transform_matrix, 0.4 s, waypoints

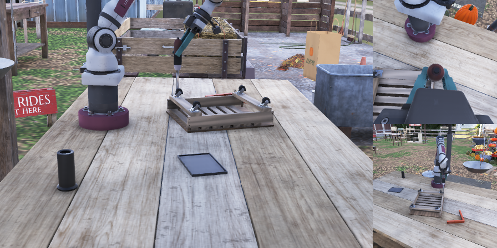R 247 168 227, -55 -16 -82, -28 96 0, 29. Camera 271 -1607 475, 1 96 -28, 100 0 2
matrix: -0.786 -0.281 -0.551 0.247 -0.230 0.960 -0.160 0.168 0.574 0.001 -0.819 0.227; gripper: 0.029

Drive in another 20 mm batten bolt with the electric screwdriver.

matrix: -0.785 -0.281 -0.552 0.247 -0.230 0.960 -0.160 0.168 0.575 0.002 -0.818 0.228; gripper: 0.000
